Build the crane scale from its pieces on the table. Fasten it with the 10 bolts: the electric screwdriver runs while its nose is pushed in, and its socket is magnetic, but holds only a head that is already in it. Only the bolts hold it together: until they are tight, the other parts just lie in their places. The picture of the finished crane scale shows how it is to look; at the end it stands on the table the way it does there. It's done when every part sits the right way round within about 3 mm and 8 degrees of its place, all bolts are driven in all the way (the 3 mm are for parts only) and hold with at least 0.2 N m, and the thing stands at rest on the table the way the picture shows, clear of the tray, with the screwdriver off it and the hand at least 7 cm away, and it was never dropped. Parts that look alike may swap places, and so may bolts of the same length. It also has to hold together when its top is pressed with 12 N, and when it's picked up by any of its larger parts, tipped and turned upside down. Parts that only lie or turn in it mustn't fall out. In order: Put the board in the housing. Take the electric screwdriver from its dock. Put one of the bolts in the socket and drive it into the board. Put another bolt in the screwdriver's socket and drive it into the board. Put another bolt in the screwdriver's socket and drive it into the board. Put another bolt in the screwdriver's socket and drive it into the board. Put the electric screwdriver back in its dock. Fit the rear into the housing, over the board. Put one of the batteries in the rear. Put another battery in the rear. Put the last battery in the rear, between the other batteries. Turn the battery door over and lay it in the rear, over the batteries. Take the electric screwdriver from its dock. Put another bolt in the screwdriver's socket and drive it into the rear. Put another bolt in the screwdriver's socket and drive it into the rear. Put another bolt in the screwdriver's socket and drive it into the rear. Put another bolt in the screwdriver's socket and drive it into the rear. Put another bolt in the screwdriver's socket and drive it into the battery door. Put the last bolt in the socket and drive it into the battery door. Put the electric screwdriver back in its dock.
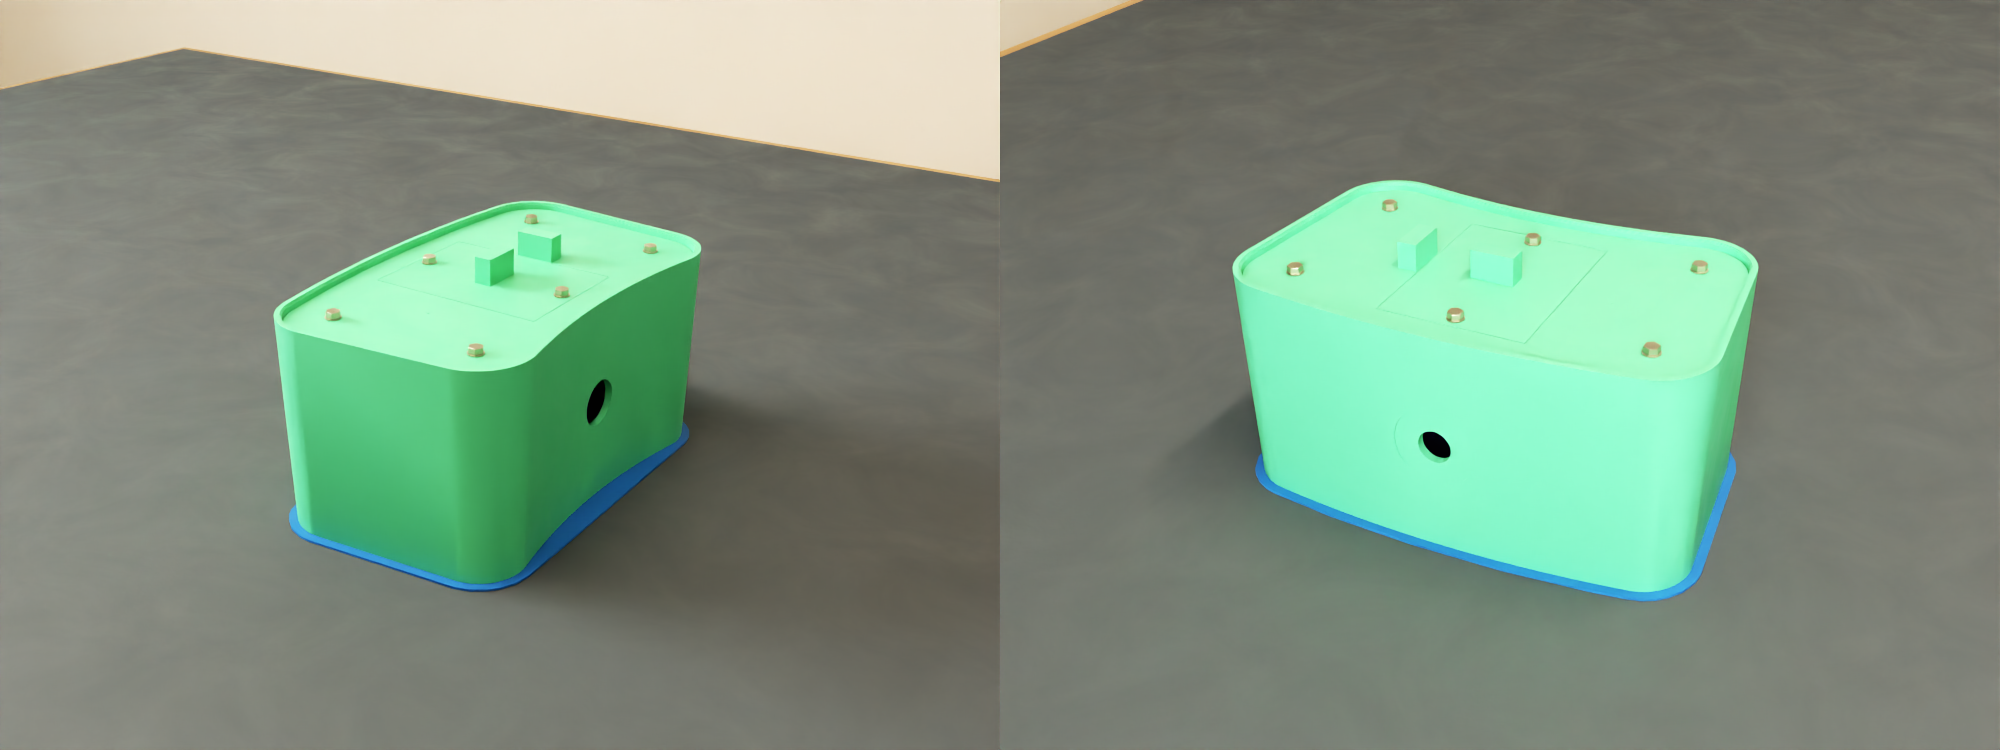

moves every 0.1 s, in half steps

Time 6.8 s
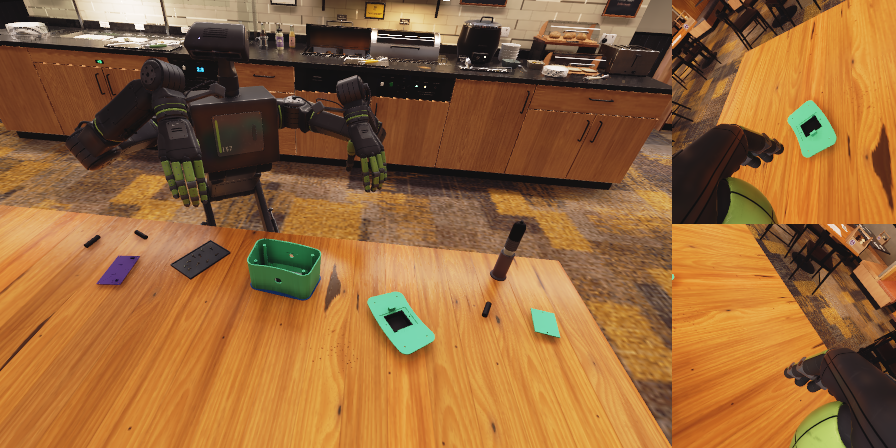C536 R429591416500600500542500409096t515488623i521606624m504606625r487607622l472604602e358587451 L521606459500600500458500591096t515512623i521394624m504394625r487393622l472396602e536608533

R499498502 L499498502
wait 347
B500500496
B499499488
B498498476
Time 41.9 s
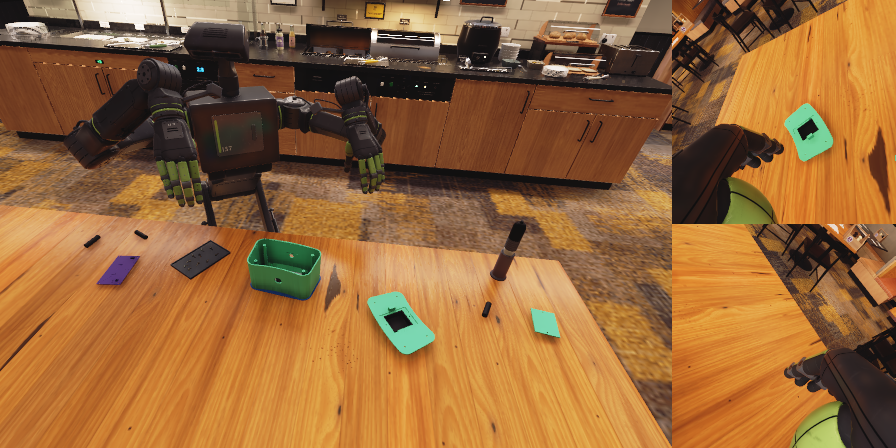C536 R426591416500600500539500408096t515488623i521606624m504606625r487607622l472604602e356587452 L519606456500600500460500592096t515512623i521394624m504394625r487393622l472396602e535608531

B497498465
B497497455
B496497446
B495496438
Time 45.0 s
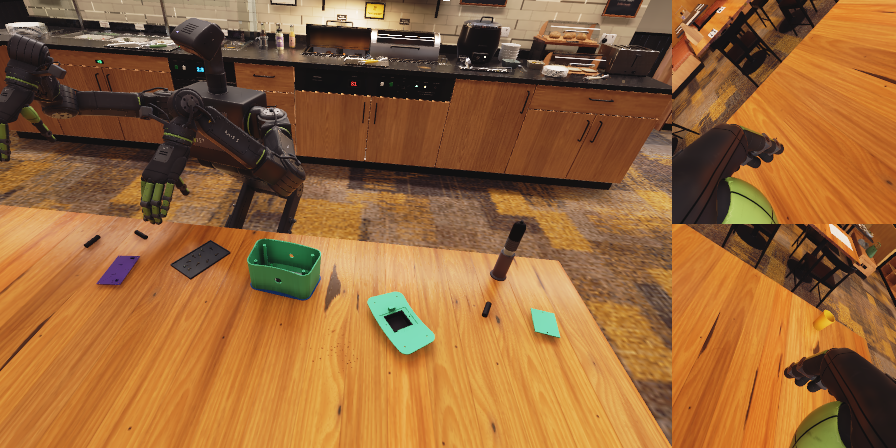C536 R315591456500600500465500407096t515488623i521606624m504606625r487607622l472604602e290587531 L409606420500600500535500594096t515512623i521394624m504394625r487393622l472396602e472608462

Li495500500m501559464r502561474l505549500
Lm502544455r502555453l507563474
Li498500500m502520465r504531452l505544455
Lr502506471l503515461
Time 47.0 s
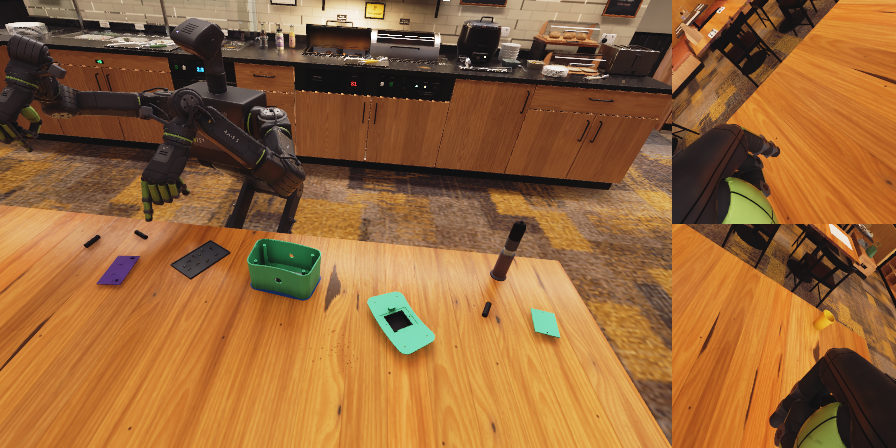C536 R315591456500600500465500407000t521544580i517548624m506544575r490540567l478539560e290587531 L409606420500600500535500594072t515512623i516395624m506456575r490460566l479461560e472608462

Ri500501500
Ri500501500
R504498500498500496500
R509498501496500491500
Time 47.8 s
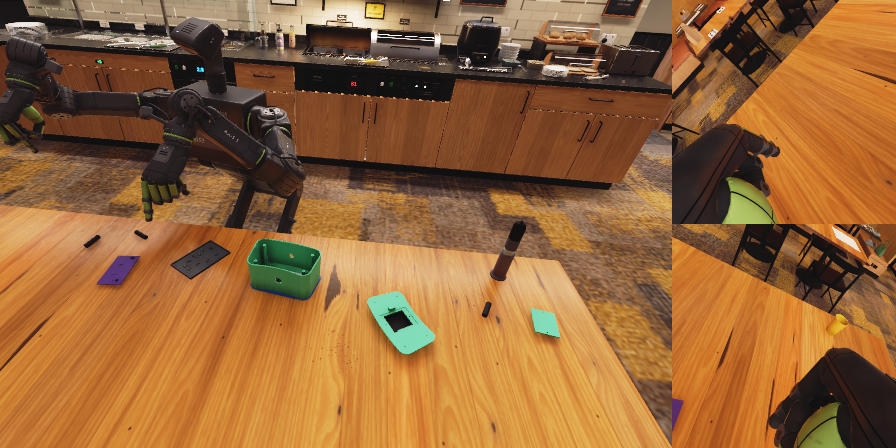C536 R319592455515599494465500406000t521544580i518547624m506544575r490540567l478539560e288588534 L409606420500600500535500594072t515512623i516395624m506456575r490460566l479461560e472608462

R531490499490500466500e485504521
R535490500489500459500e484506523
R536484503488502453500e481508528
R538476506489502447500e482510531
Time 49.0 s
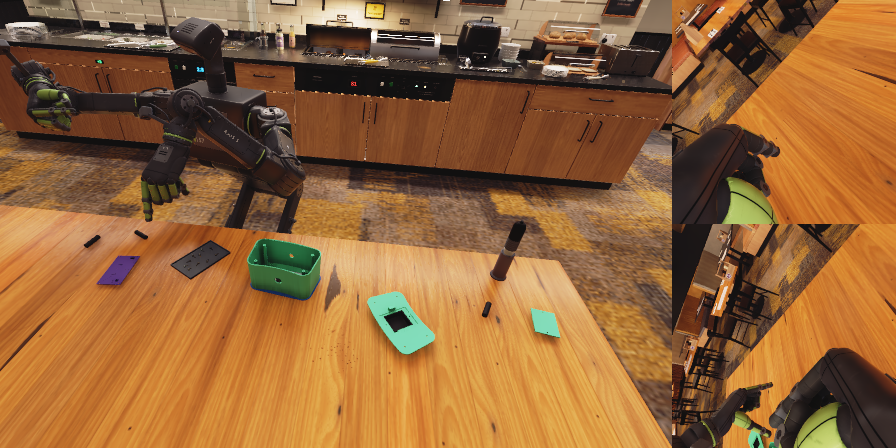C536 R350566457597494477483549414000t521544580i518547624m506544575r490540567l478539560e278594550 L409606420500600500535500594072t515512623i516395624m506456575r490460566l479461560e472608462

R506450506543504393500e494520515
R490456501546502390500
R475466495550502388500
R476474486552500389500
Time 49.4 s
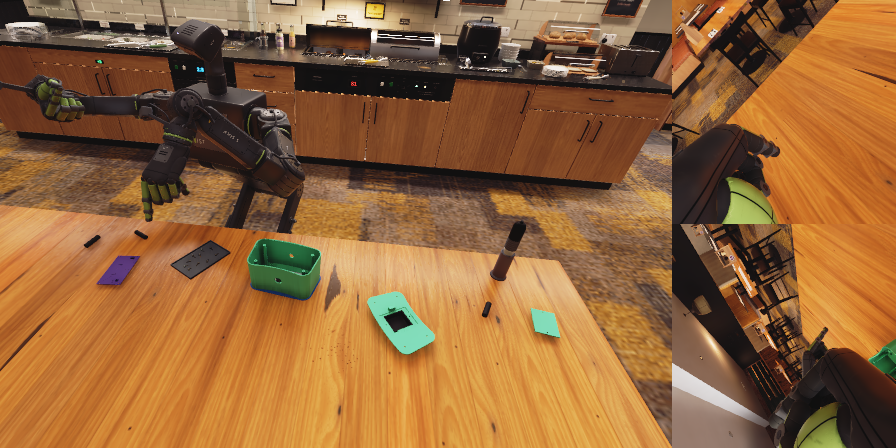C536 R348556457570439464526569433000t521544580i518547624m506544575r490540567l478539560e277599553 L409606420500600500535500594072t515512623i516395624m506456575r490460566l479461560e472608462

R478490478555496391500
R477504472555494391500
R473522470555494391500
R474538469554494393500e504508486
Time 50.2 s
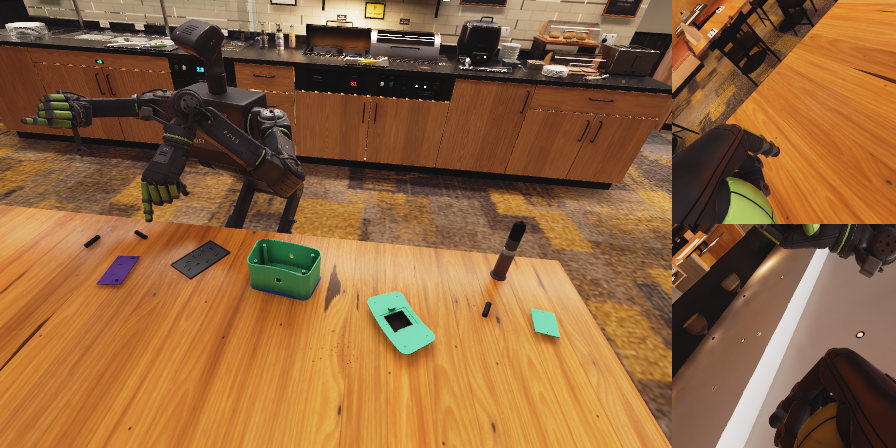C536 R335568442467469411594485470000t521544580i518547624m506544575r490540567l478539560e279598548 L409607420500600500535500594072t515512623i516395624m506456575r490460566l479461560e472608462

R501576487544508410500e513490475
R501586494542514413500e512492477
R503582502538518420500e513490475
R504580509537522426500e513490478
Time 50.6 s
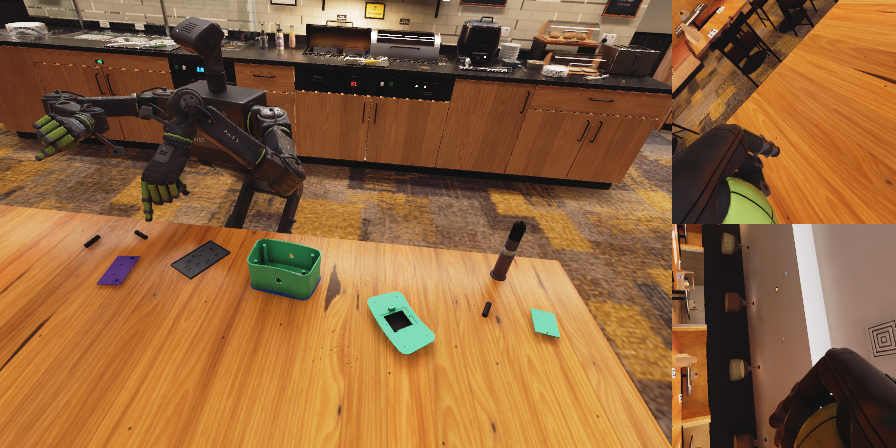C536 R334591439459532415559439448000t521544580i518547624m506544575r490540567l478539560e281596542 L409606420500600500535500594072t515512623i516395624m506456575r490460566l479461560e472607462

R502582515534526432500e513492478
R501578522529530438500e512492479
R499566525524532447500e513488482
R499568530523532453500e513492482
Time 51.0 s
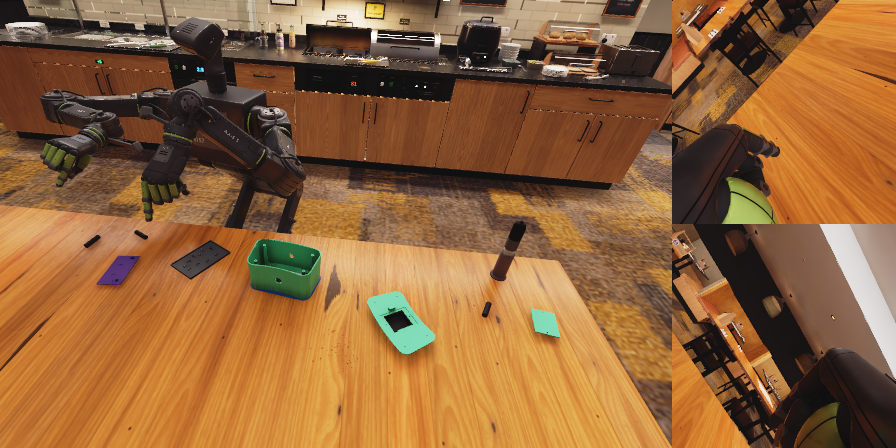C536 R335610444467568434514435425000t521544580i518547624m506544575r490540567l478539560e284595538 L409606420500600500535500594072t515512623i516395624m506456575r490460566l479461560e472608462

R497556533520534458500e510490483
R495548532518534466500e510490483
R495548532516530472500e511494486
R493538531512528477500e509494489
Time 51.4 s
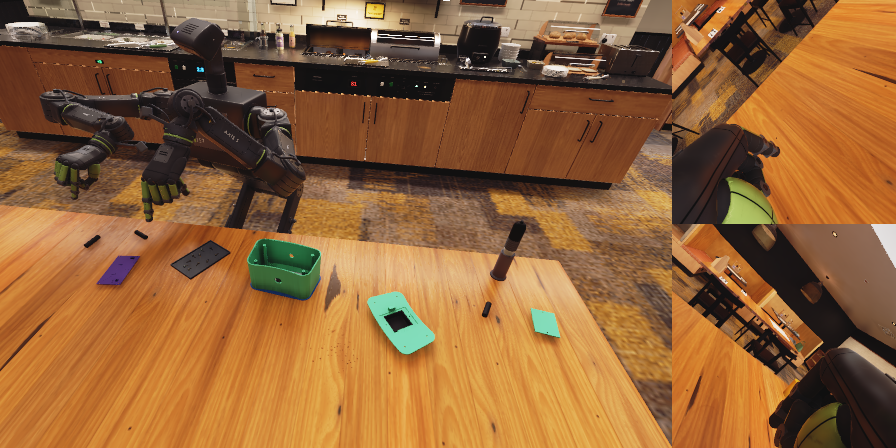C536 R334622450473583450482445419000t521544580i518547624m506544575r490540567l478539560e286593535 L409606420500600500535500594072t515512623i516395624m506456575r490460566l479461560e472608462

R493530531508526482500
R494524526508524486500e509494489
R494520522507520488500
R496514519505516491500e506494494
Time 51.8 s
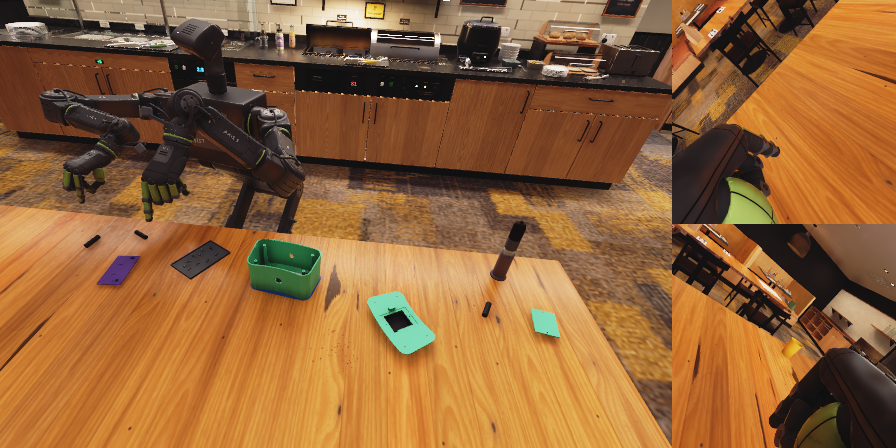C536 R333629456477589460459454421000t521544580i518547624m506544575r490540567l478539560e287593533 L409606420500600500535500594072t515512623i516395624m506456575r490460566l479461560e472608462

R497510517503512495500
R498504511502508497500
R499500506501504498500
R499500502
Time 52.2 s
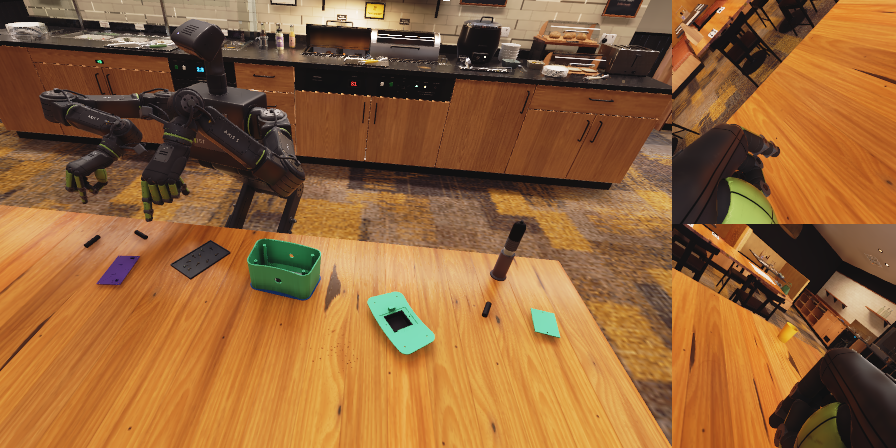C536 R332631459477591464451458424000t521544580i518547624m506544575r490540567l478539560e288592533 L409606420500600500535500594072t515512623i516395624m506456575r490460566l479461560e472608462

hold
hold
hold
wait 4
R503504502 L494502503500504500500t500492502i500507502e503498502
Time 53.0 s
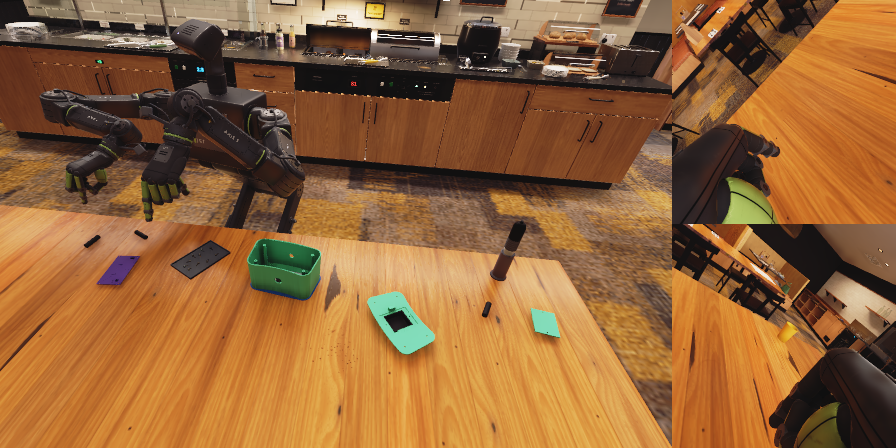C536 R332631459477591464451458424000t521544580i518547624m506544575r490540567l478539560e288592533 L409606420500600500535500594072t515512623i516395624m506456575r490460566l479461560e472608462

R515522498 L476518509501514503500t500488501i500511501e508498502
R526544492 L457536514501524503500t500492501i500508501
R534564490 L448552518502530504500t500496500i500505500
R539568488 L441550521501534505500
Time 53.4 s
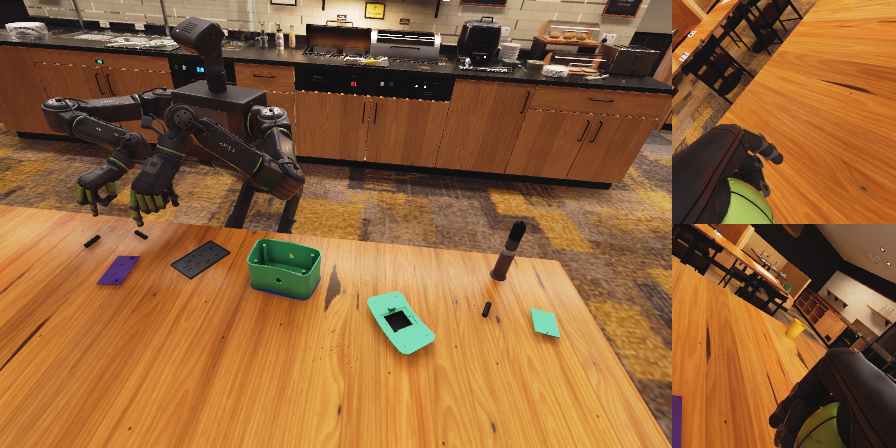C536 R338642457477591465451458424000t521544580i518547624m506544575r490540567l478539560e291597527 L399615423498600502553500585056t515502625i516405625m506456575r490460566l479461560e471611462

R542576488e537542457 L440550523502536504500t500490501i500511501m500500498r500500499l500500498
R541578485 L441550525504536505500t500479501i500521501m500500497r500500497l500500497
R538578487 L439550524504536505500t501471499i501529499m500500497l501500497
R530574492e534546474 L438552522502536504500t500506499i500492499m500501500r500500499l501500500
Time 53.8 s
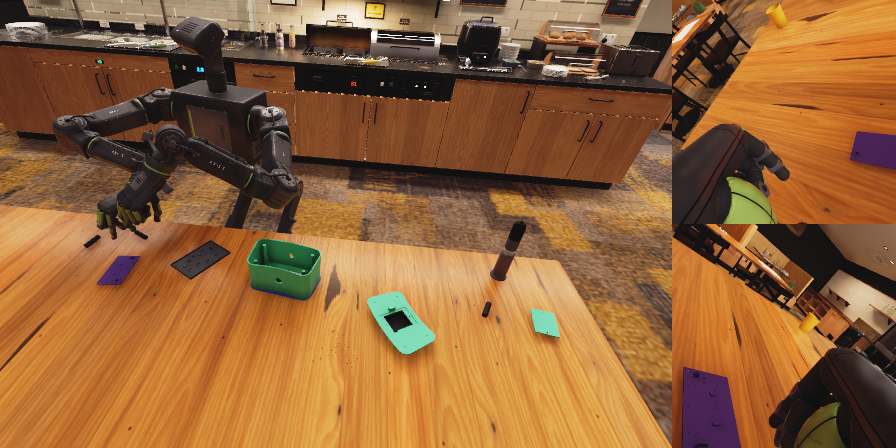C536 R347660454477591465451458424000t521544580i518547624m506544575r490540567l478539560e300607518 L386627428496600505574499567021t516479625i516429626m506456572r490460563l479461557e467619462

R517562499 L437554521502534504500i499482499m500500502r500500502l500500502e469526501
R506544501 L434556521504534505500
R502520501500500500500 L434552521504536505500r500500502
L437554521503536502500m500500501
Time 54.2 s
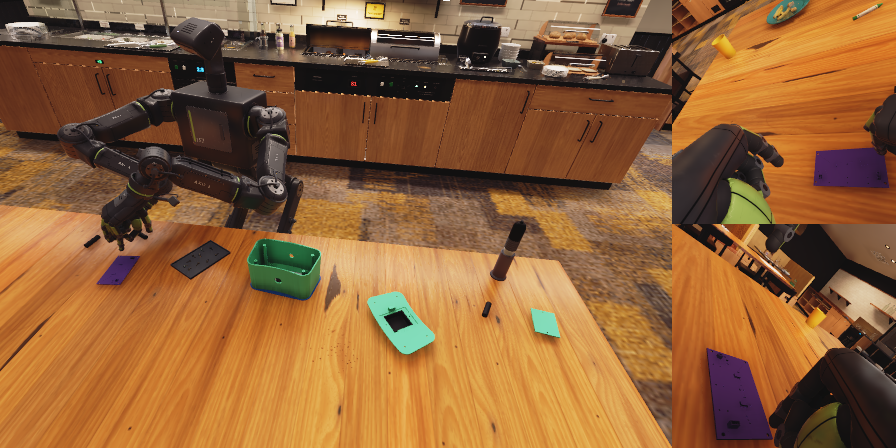C536 R348669453477591465451458424000t521544580i518547624m506544575r490540567l478539560e303613516 L371640432496599510590499544052t515499625i515408625m506456574r490460565l479461559e459625463

L439550517503534502500r500500501
L440548518504534505500
L440550518504536505500
L440552518503536502500
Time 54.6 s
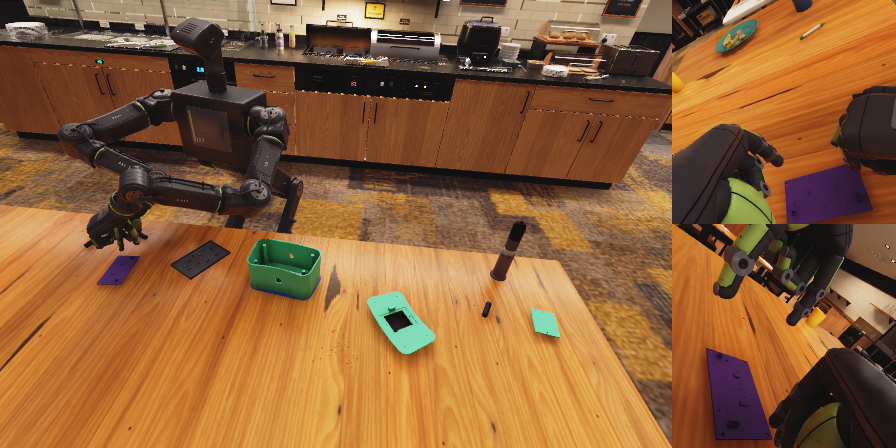C536 R348669453477591465451458424000t521544580i518547624m506544575r490540567l478539560e303613516 L358651436497599514598500519052t515499624i515408625m506457574r490460566l479461560e447629465

L440554518503534502500
L446558517503532502500
L468560511502524501500
L487552506502516501500
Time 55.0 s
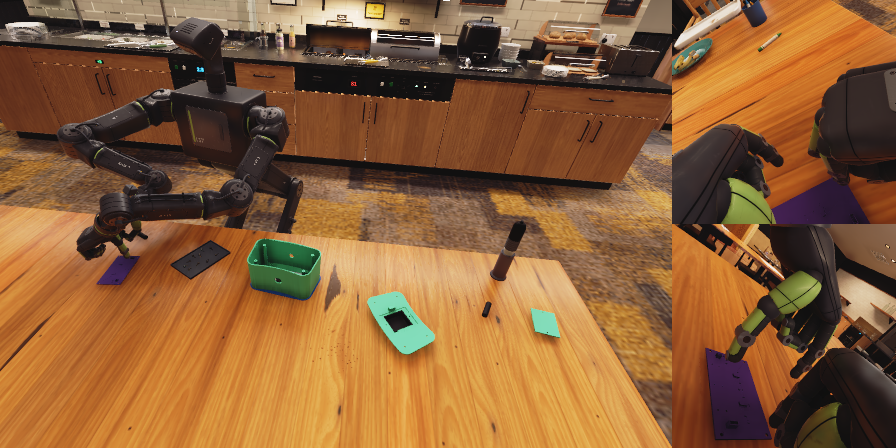C536 R348669453477591465451458424000t521544580i518547624m506544575r490540567l478539560e303613516 L348665439500599517600500497052t515499624i515408625m506457574r490460566l479461560e434631468

L498528503
hold
hold
hold
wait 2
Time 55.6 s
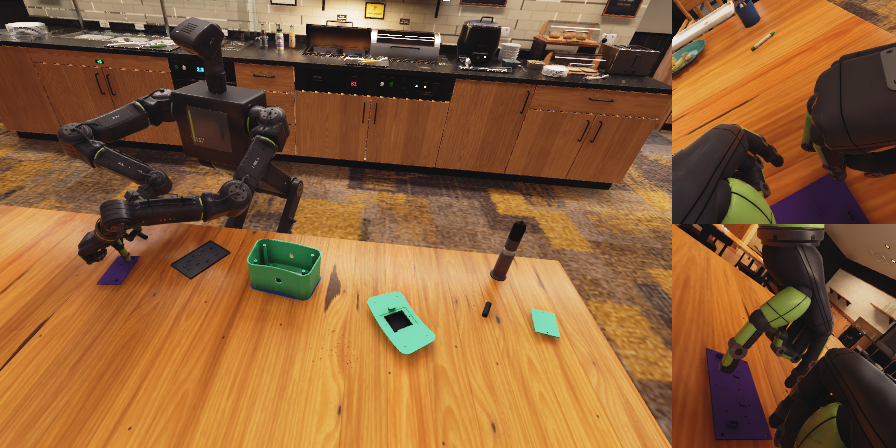C536 R348668453477591465451458424000t521544580i518547624m506544575r490540567l478539560e303613516 L348667439500598517600501496052t515499624i515408625m506457574r490460566l479461560e433632469

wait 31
R502500501 L503500502
R512506500500498500500 L513510498
R521514496 L525522494498498499500
R516518496499498502500 L520526493
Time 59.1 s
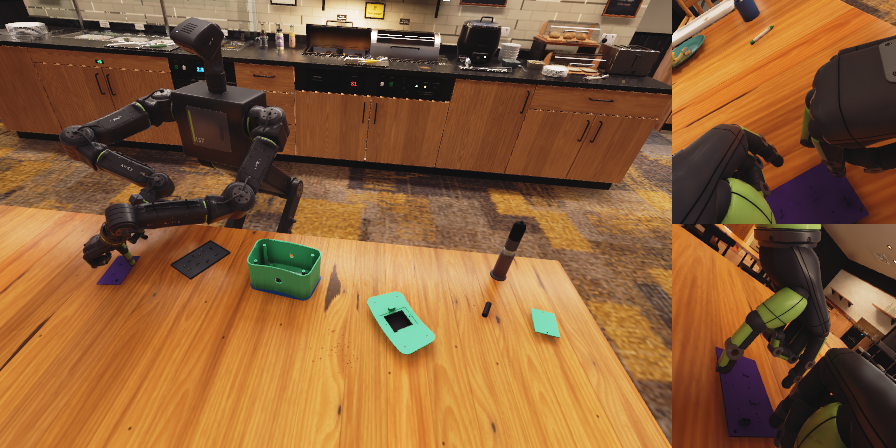C536 R351671453477591465452458423000t521544580i518547624m506544575r490540567l478539560e305614515 L351671438500599517600500496052t515499624i515408625m506457574r490460566l479461560e435634469

R510518499 L508524498
R502514501 L502518501
R499510502 L500512504
L501506503
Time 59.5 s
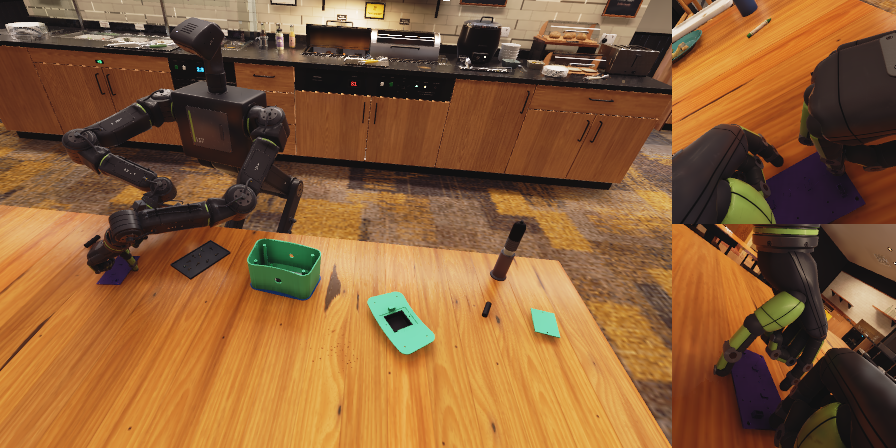C536 R351674452477590464452457423000t521544580i518547624m506544575r490540567l478539560e306617515 L352675438500599517600500496052t515499624i515408625m506457574r490460566l479461560e436636469

hold
Ri499501500
hold
hold
R502502501
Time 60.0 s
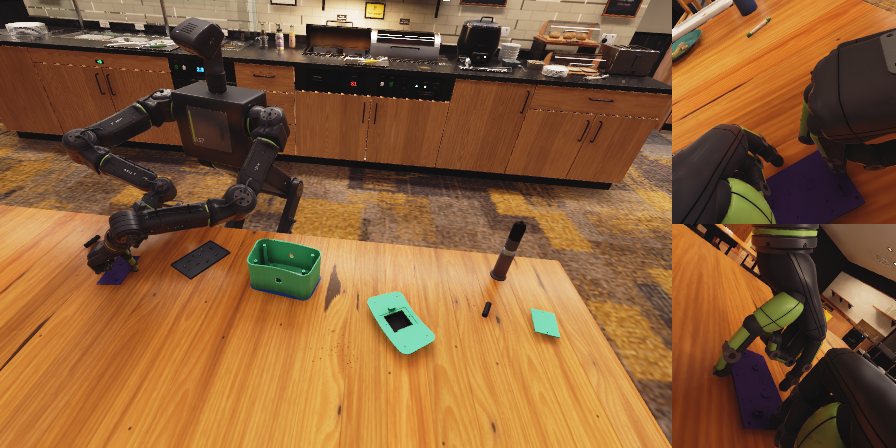C536 R351674452477590464452457423000t521544580i517546624m506544575r490540567l478539560e306617515 L352675438500599517600500496052t515499624i515408625m506457574r490460566l479461560e436636469

R502504501
R501506503i499503501
hold
hold
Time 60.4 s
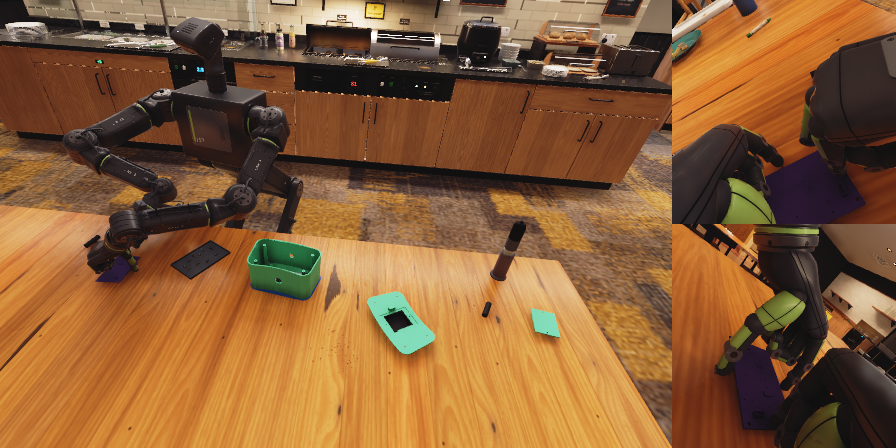C536 R351675453477590464452457423000t521544580i517547624m506544575r490540567l478539560e306618515 L352675438500599517600500496052t515499624i515408625m506457574r490460566l479461560e436636469

Ri499503501
hold
hold
Re493544517
R500506500 L499502502
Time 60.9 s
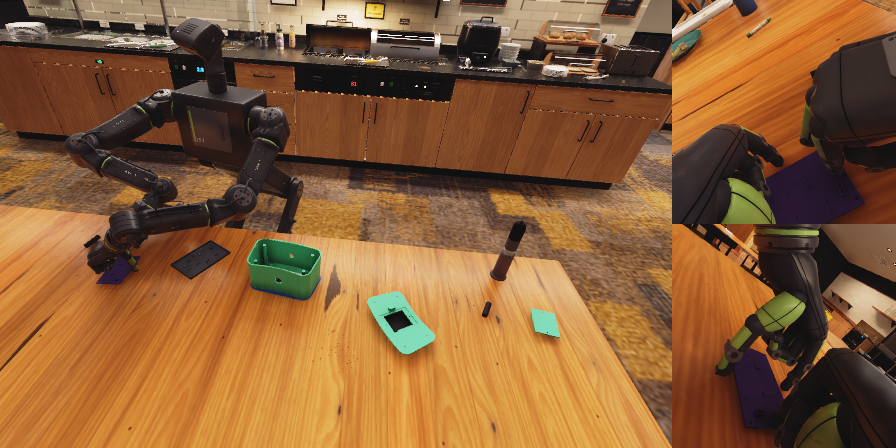C536 R352675453477590464452457423000t521544580i517549625m506544575r490540567l478539560e306621516 L352675438500599517600500496052t515499624i515408625m506457574r490460566l479461560e435636469

L501504503
L501506503
L501508503
Ri500501500 L501506503
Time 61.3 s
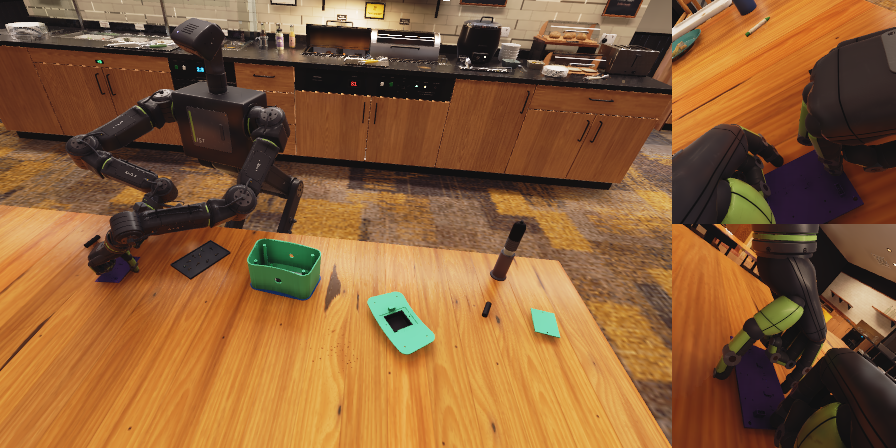C536 R352675453477590464452457423000t521544580i517549625m506544575r490540567l478539560e305623517 L351676438500599517600500496053t515500624i515408625m506457574r490460566l479461560e435637470

L502498501t500499500
hold
Ri500498499 Lt500499500
R499506502i500499500
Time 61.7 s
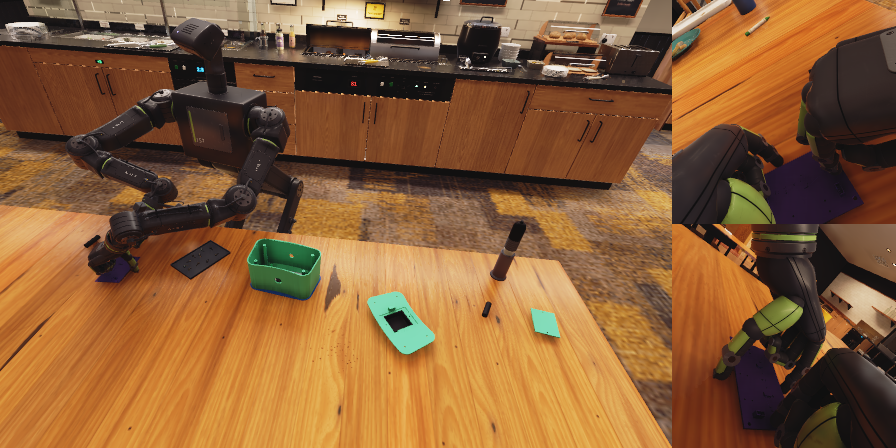C536 R351674452477590463452457424000t521544580i517549624m506544575r490540567l478539560e305623517 L352676438501599517600500496052t515499624i515408625m506457574r490460566l479461560e435637470

hold
Ri500498500
Ri500499500 Lt500490500i500509500
Lt500488500i500512500
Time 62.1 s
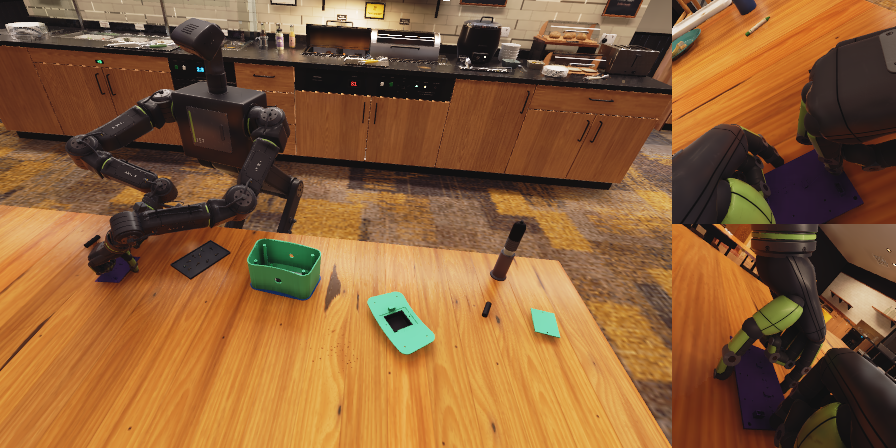C536 R351675452477590463452457423000t521544580i517548625m506544575r490540567l478539560e305623517 L352676438500599517600500496047t515496624i515412626m506457574r490460566l479461560e435637470

Lt500488500i500511500
Lt500498500i500501500m500500499r500500499
Lt500496500i501504500m500500497r500500497l501500497
hold
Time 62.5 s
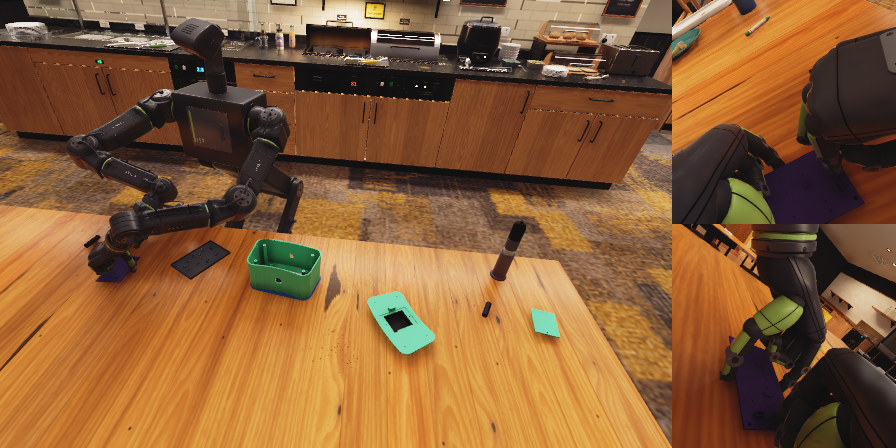C536 R351675452477590463452457423000t521544580i517548625m506544575r490540567l478539560e305623517 L352676438501599517600500496042t515492624i515414625m506456573r490460564l479461558e435637470

Lt500493500i501508500m500500497r500500497
Lt500492500m500500497r500500497l500500498
Lm500500497l500500498
Lm500500497r500500497l500500498
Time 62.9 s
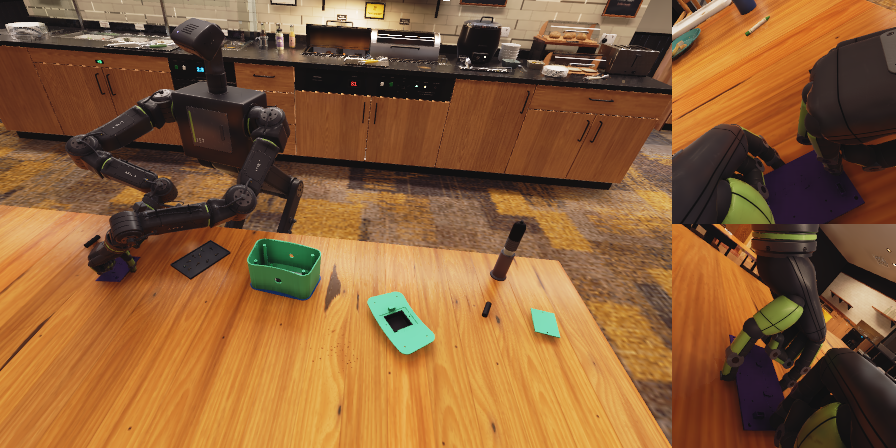C536 R351675452477590463452457423000t521544580i517548625m506544575r490540567l478539560e305623517 L352676438501599517600500496041t515492624i515415625m506456569r490460561l479461555e435637470

Lm500500497l501499498
Lm500500497r500499498
Lm500500497l500499498
R504498509 Lm500499498r500499499
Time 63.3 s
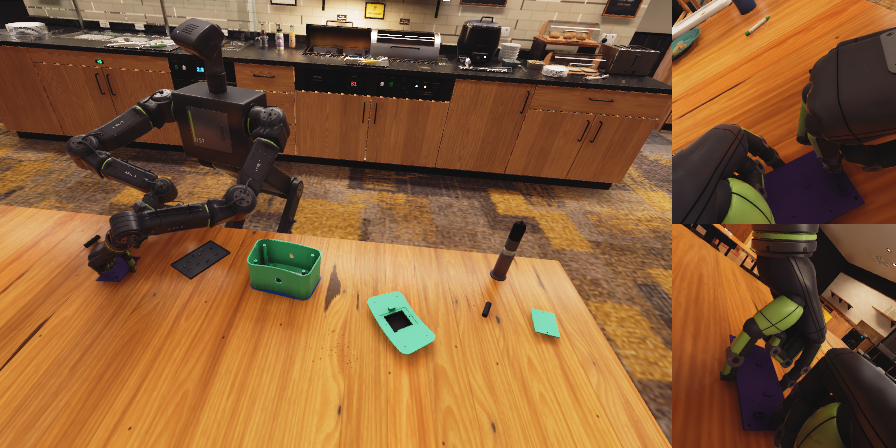C536 R352675453477590464452457423000t521544580i517548625m506544575r490540567l478539560e305623517 L352676438501599517600500496041t515492624i515415625m506456565r490459559l479460553e435637470

R510486522503500499500 L499496502r499499499l500499499
R517466531501500498500 L501494503
R519446535 L501490503r500499499
R518442532e500474493 L502476504t501493500r500499499
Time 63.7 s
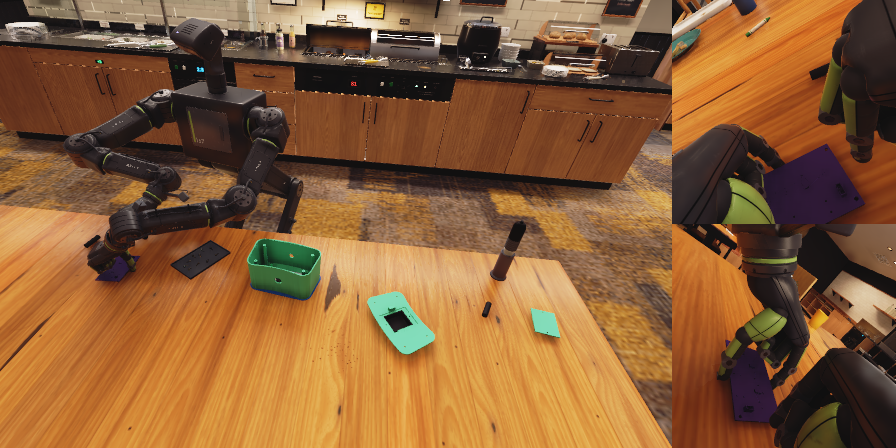C536 R354668458478591464452458423000t521544580i517548624m506544575r490540567l478539560e305621516 L351675438501599517600500496041t515491624i515416625m506455565r490459558l479459552e436637470

R515450523 L502452504
R509466512 L502438501
R503484506 L500436500
L499452502
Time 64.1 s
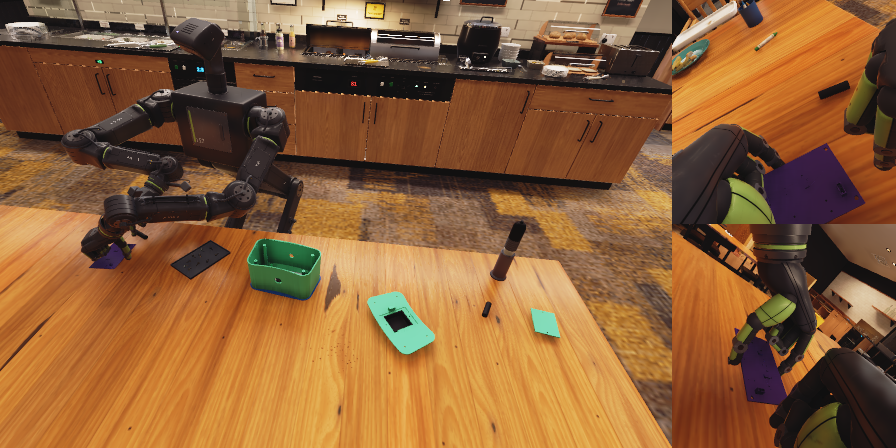C536 R356661461478591464452458423000t521544580i517548624m506544575r490540567l478539560e305618515 L352662438500599517600500496041t515491624i515416625m506455565r490458558l479459552e436632468

R500498500 L501476503
hold
hold
hold
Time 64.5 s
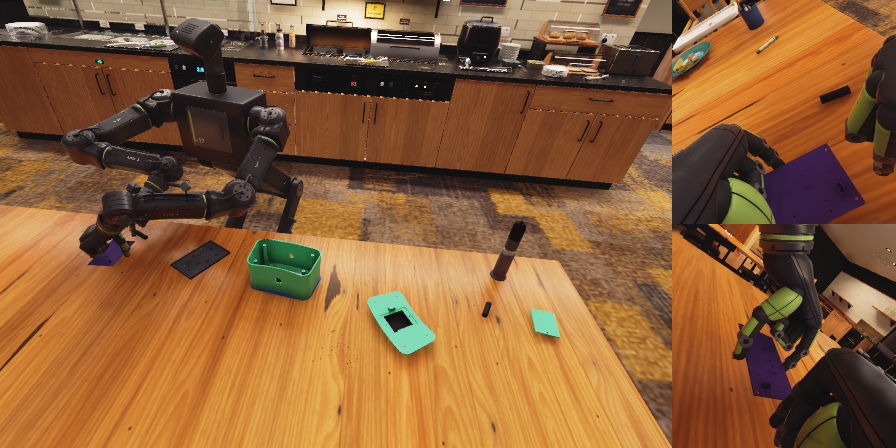C536 R356661461478591464452458423000t521544580i517548624m506544575r490540567l478539560e305618515 L352661438500599517600500496041t515491624i515416625m506455565r490458558l479459552e436631467

hold
hold
hold
hold
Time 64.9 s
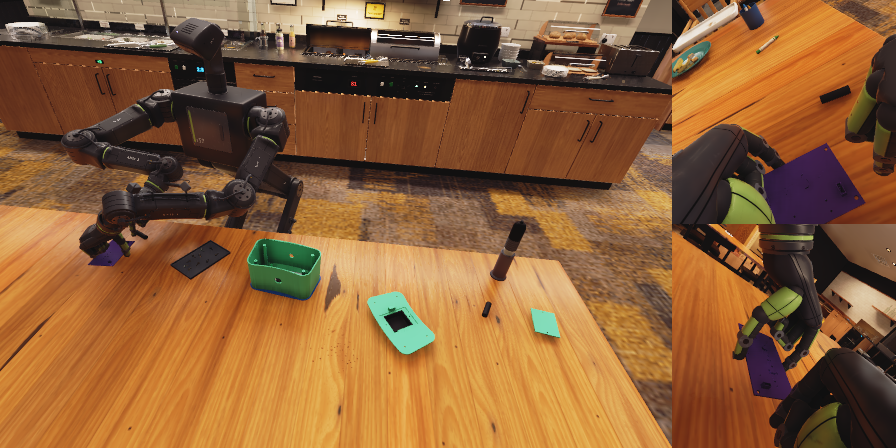C536 R356661461478591464452458423000t521544580i517548624m506544575r490540567l478539560e305618515 L352661438500599517600500496041t515491624i515416625m506455565r490458558l479459552e436631467

hold
hold
hold
hold
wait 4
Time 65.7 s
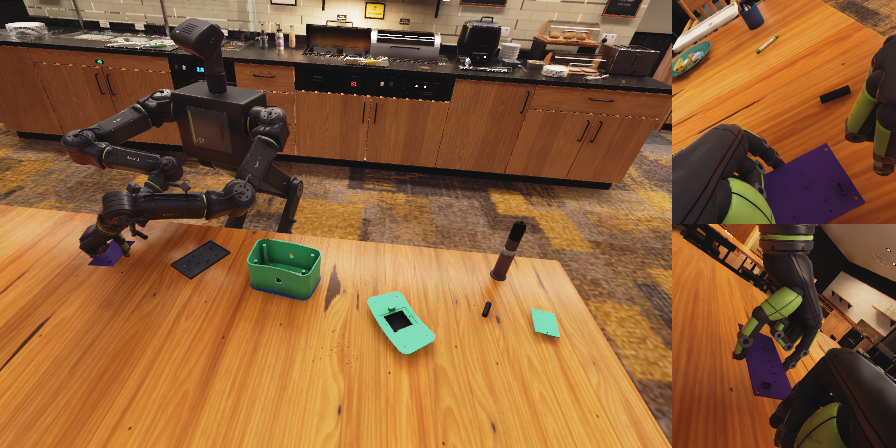C536 R356661461478591464452458423000t521544580i517548624m506544575r490540567l478539560e305618515 L352661438500599517600500496041t515491624i515416625m506455565r490458558l479459552e436631467

hold
hold
hold
Lt501493500
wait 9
B500500501
B495495509
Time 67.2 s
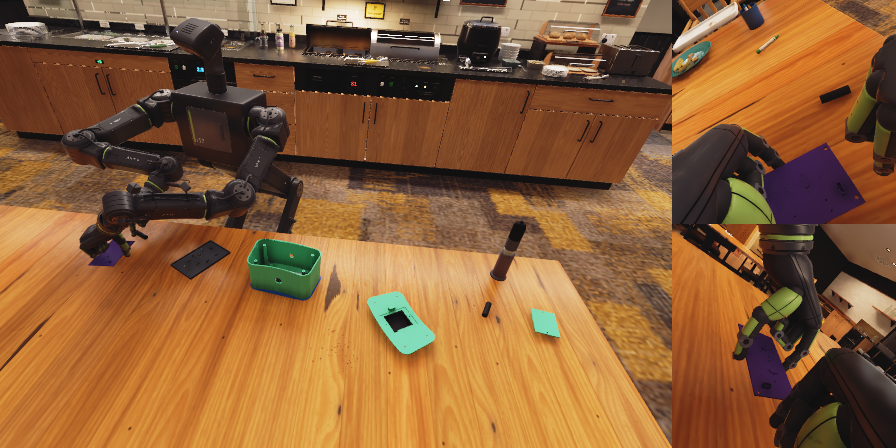C536 R357661461478591464452458423000t521544580i517548624m506544575r490540567l478539560e305618515 L352661438500599517600500497041t516491625i515416625m506455565r490458558l479459552e436631467

B485484526
B476474543
L496492511 B470467553
B469465556
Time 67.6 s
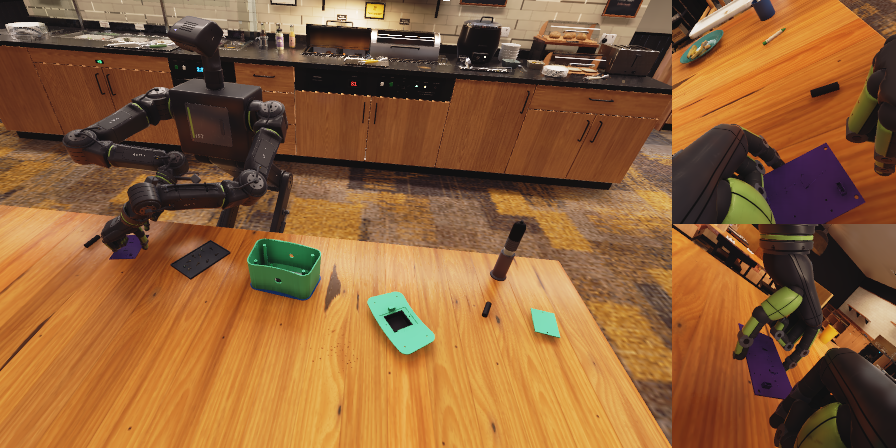C536 R364660470483591461463458417000t521544580i517548624m506544575r490540567l478539560e306618516 L362661447498599516599500510041t516491625i515416625m506455565r490458558l479459552e441631483

B472469551
B480478537
B490489519
hold
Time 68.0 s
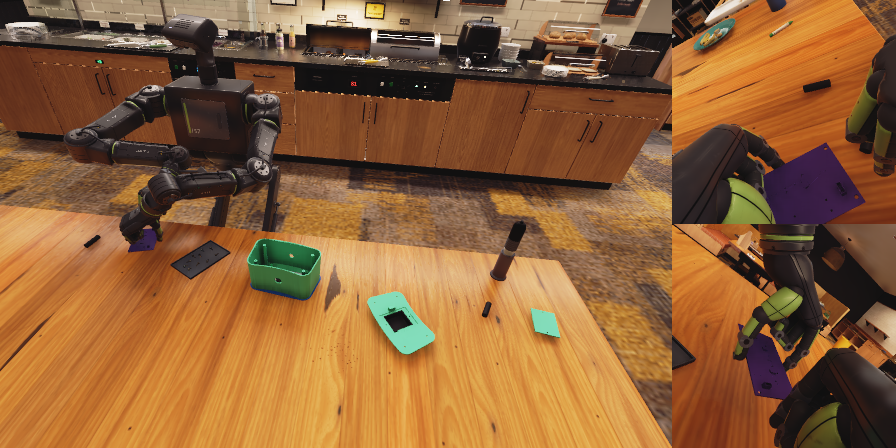C536 R368661476487591460471458414000t521544580i517548624m506544575r490540567l478539560e306618517 L368661453497599516598500520041t516491625i515416625m506455565r490458558l479459552e444631500

hold
hold
hold
hold
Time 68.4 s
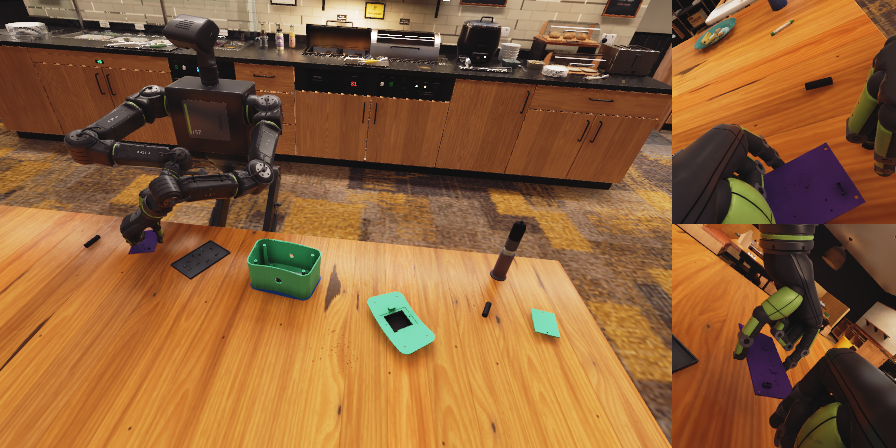C536 R368661475487591460471458414000t521544580i517548624m506544575r490540567l478539560e306618516 L369661452496599516598500519041t516491625i515416625m506455565r490458558l479459552e444631499

hold
hold
hold
hold
hold
